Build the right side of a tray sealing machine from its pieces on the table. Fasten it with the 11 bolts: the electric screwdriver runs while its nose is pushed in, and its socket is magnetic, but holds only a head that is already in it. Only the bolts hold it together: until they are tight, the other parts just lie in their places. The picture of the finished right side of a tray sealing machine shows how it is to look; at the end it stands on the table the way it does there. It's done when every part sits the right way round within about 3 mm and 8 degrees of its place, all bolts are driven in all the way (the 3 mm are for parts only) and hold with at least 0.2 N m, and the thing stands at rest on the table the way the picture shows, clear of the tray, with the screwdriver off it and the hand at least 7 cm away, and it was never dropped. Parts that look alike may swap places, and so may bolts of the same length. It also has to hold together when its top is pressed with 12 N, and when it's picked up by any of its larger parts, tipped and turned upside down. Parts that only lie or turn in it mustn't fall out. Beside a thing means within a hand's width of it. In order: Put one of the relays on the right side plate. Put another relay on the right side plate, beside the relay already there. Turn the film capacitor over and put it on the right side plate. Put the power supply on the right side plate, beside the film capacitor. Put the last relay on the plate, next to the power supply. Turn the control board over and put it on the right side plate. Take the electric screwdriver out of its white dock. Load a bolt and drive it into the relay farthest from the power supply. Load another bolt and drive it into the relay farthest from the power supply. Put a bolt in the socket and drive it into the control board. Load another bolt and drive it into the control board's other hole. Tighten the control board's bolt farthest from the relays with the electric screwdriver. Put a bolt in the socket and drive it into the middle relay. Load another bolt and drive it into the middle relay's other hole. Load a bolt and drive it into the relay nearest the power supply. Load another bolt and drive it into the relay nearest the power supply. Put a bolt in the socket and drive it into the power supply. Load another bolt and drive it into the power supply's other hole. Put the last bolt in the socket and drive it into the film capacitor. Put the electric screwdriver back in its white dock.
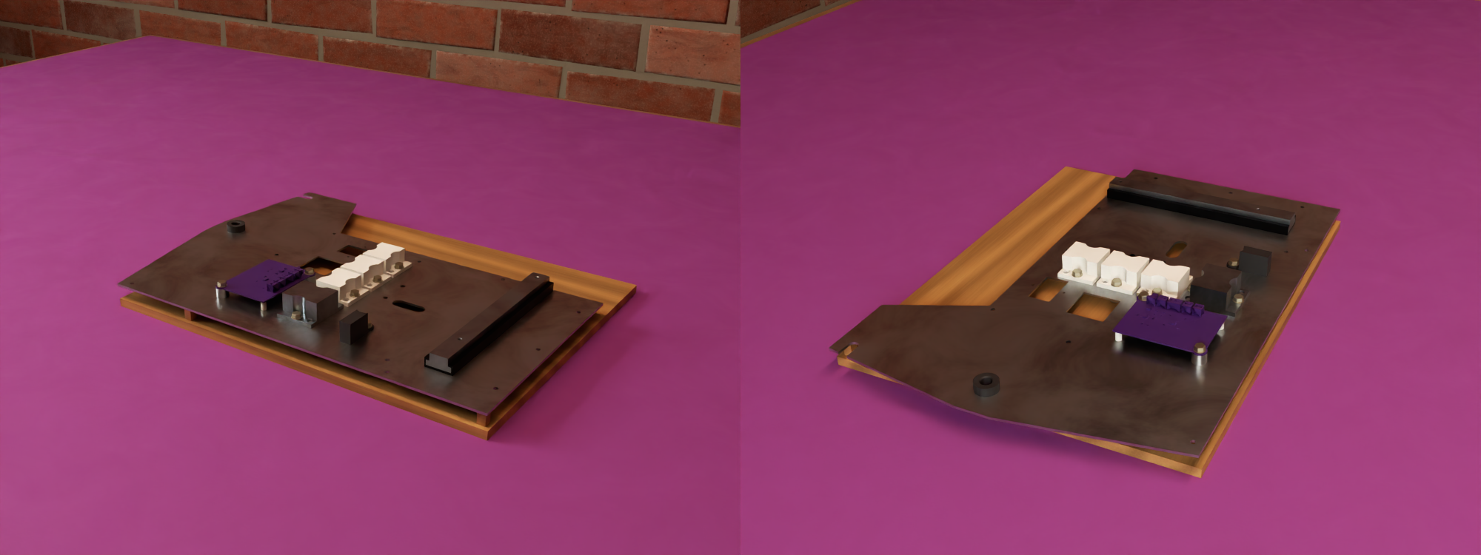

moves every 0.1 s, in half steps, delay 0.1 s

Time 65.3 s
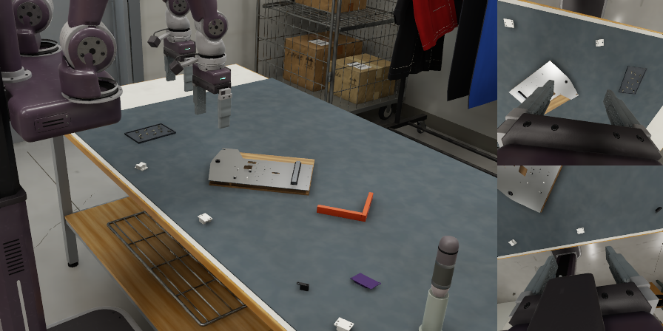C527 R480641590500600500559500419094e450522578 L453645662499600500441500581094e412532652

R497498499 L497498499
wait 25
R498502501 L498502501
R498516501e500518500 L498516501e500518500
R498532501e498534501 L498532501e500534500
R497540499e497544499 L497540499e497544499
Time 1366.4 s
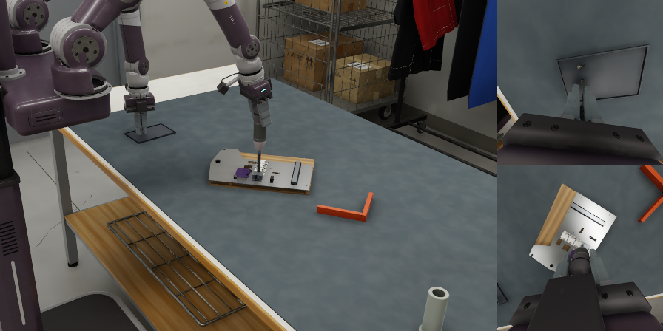C527 R512665646523597512551499414036e462555617 L413708716502600494594500534009e400584708

L500510500
L500510500
L499510498
L499506498
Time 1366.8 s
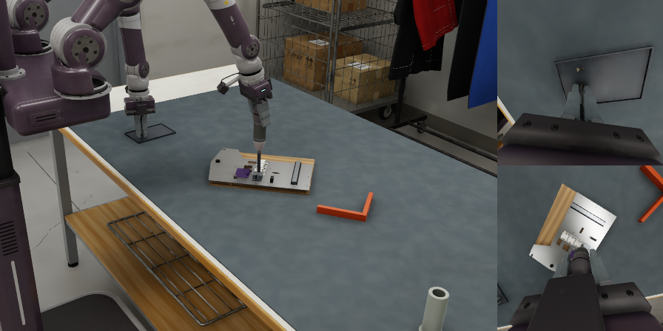C527 R512665646523597512551499414036e462555617 L413710716502600494594500534009e400586708

L499498498
hold
hold
hold
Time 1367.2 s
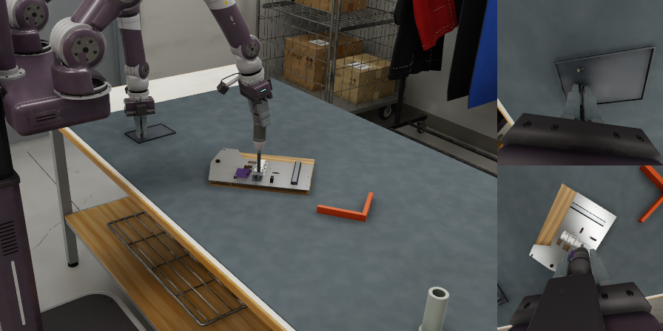C527 R512665646523597512551499414036e462555617 L413711716502600495594500534009e400586708

hold
hold
L500500500500500500491
hold
hold
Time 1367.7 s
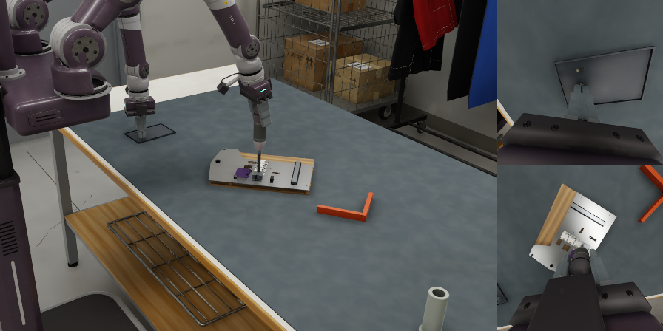C527 R512665646523597512551499414036e462555617 L413711716502600494594500534001e400586708

hold
hold
hold
hold
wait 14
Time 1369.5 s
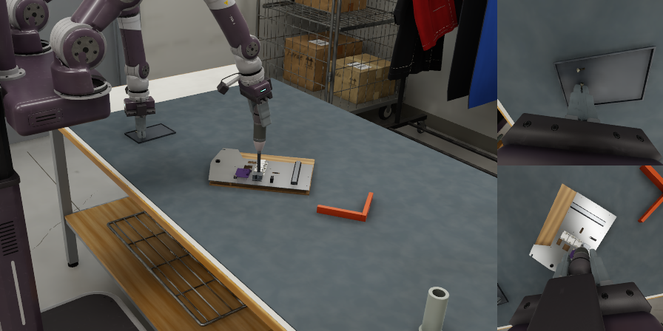C527 R512665646523597512551499414036e462555617 L413711716502600494594500534002e400586708

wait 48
R497502499 L499490498
R497490499 L498472501
R497478499 L497452499
R497470499 L499434498500496500500
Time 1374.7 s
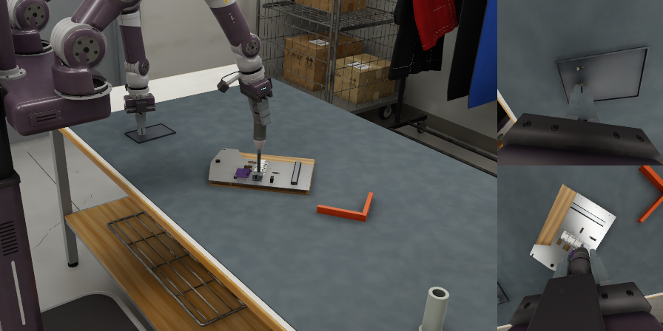C527 R512664646523597512551499414036e462554617 L413707717502600495594500534002e399583708

R491456500503500501500 L503436492497484499500
R477448502506496504500 L510462482492462497500
R458452504511490510500 L515486475487446495500
R434466506516484517500 L519496474485442496500
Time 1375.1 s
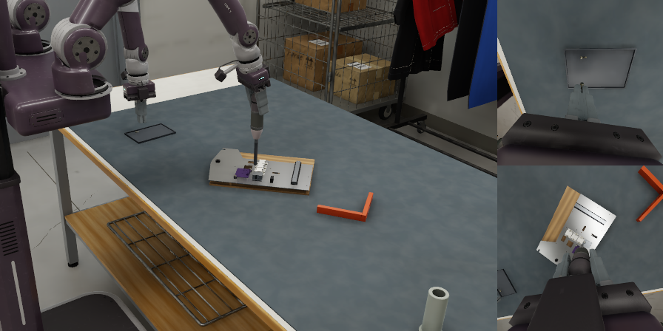C527 R509655646520597516552503415036e458548614 L415696714504600492585500552002e397572705

R419478506522482519500 L520498476485440496500
R415482506524480520500 L520500476483440497500
R415480506524480520500 L517498475484442499500
R415480506525480517500 L519498474482442499500
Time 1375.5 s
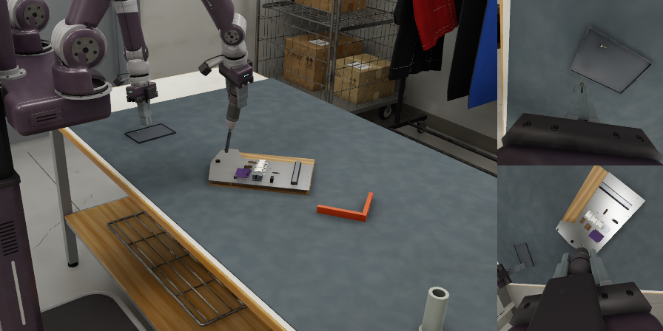C527 R492651648504594533562524425036e453542609 L419696709512598484554507584002e397573704

R418480509525482515500 L519498474480442500500
R423486515522484514500 L518498476481442502500
R436494523518488511500 L518498476479442503500
R449508528510492507500 L517500475478444504500
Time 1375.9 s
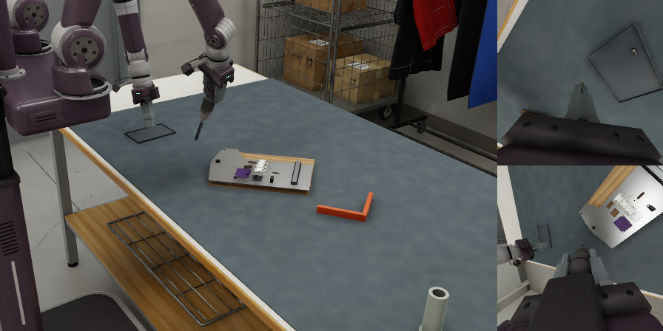C527 R476648651489587548567542438036e448540605 L424696703519596478512520597002e397574703

R462514528503496503500 L517498475478444504500
R476514524 L518496476477444506500
R484508514 L518496476475446507500e512506508
R491502504 L517498475475446507500
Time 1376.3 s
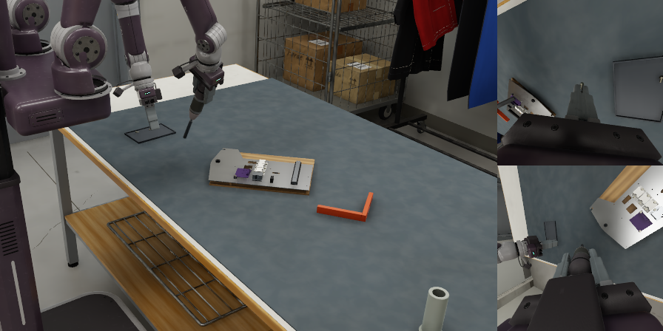C527 R469651657486586550567545441036e446542609 L429696698526592470465538586002e399576703

L517498475475446507500
L516496473473448508500
L517496475472448511500
L515498475470448512500
